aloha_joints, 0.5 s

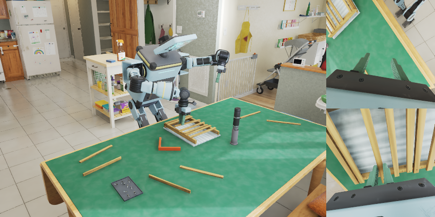R joints 122 34 -101 87 -91 83 147, 571 -205 70, 0 -8 -100, 100 -6 1, 15. L joints 121 72 -71 116 -70 91 -94, 441 304 241, 6 -33 -94, -63 72 -29, 60. Torso joints 359. Base. Camera 1703 -1288 804, -72 59 -37, 63 77 0
[2.105, 1.255, -1.234, 2.020, -1.221, 1.589, -1.633, 0.55, 2.129, 0.589, -1.766, 1.521, -1.588, 1.453, 2.560, 0.13, 0.359, 0.000, 0.000, 0.000]

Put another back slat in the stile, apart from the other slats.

[2.105, 1.255, -1.234, 2.020, -1.221, 1.589, -1.633, 0.55, 2.123, 0.584, -1.766, 1.502, -1.589, 1.449, 2.547, 0.00, 0.359, 0.000, 0.000, 0.000]
